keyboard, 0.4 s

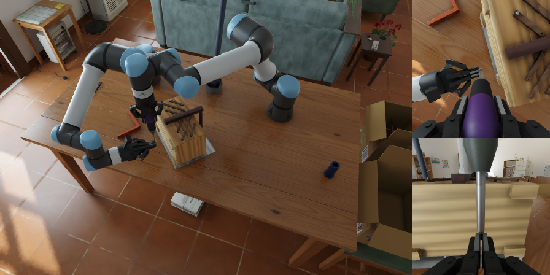R -255 1048 744, 90 10 42, 42 1 -91, 2. L -234 864 753, 0 100 0, 98 0 18, 35. Camera 1169, 0 80 60, 100 0 0

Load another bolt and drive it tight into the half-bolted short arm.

R> x2 L> f5 x10
